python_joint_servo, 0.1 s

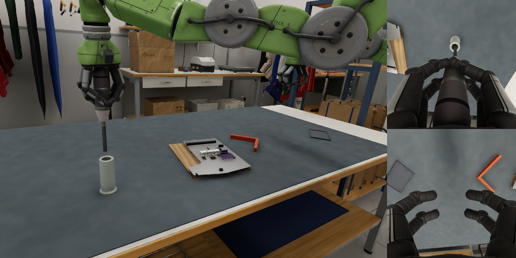R joints 7 16 77 17 55 -141 -35, 593 -256 267, 0 0 -100, 13 99 0, 44, tips 18 -30 131, 18 30 131, -18 30 131, -18 -30 131. L joints 45 35 51 21 57 -134 -82, 514 583 265, 10 -6 -99, -1 100 -6, 0, tips 22 3 141, 18 -9 143, -18 -8 143, -18 18 146. Torso joints 743. Base. Camera -121 709 404, 80 -51 -31, -52 -85 6
right.servo_j([0.116, 0.283, 1.336, 0.291, 0.953, -2.457, -0.606])
right.gripper.move(0.044)
right.move_thumb(0.018, -0.030, 0.131)
right.move_index(0.018, 0.030, 0.131)
right.move_middle(-0.018, 0.030, 0.131)
right.move_ring(-0.018, -0.030, 0.131)
left.servo_j([0.778, 0.619, 0.894, 0.368, 0.993, -2.344, -1.433])
left.gripper.move(0.000)
left.move_thumb(0.022, 0.003, 0.141)
left.move_index(0.018, -0.009, 0.143)
left.move_middle(-0.018, -0.008, 0.143)
left.move_ring(-0.018, 0.018, 0.146)
torso.move(0.743)
base.move(0.000, 0.000, 0.000)

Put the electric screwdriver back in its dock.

right.move_ring(-0.018, -0.030, 0.130)
left.servo_j([0.776, 0.617, 0.892, 0.371, 0.989, -2.339, -1.434])
left.move_thumb(0.018, -0.003, 0.137)
left.move_index(0.018, 0.012, 0.131)
left.move_middle(-0.018, 0.012, 0.131)
left.move_ring(-0.018, -0.011, 0.131)
